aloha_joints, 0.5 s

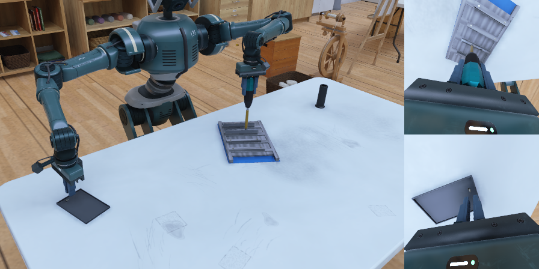R joints 68 83 -84 74 -90 81 71, 356 -603 799, -14 0 -99, -98 -17 13, 9. L joints 109 43 -98 117 -76 88 -128, 387 147 969, 1 0 -100, -35 -94 0, 33. Torso joints 334. Base. Camera 1356 -873 1575, -67 54 -50, 62 79 3
[1.896, 0.758, -1.716, 2.051, -1.326, 1.535, -2.228, 0.30, 1.179, 1.451, -1.468, 1.291, -1.563, 1.419, 1.238, 0.08, 0.334, 0.000, 0.000, 0.000]

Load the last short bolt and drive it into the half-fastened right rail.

[1.896, 0.760, -1.715, 2.052, -1.325, 1.534, -2.229, 0.00, 1.162, 1.443, -1.479, 1.279, -1.574, 1.386, 1.260, 0.09, 0.334, 0.000, 0.000, 0.000]
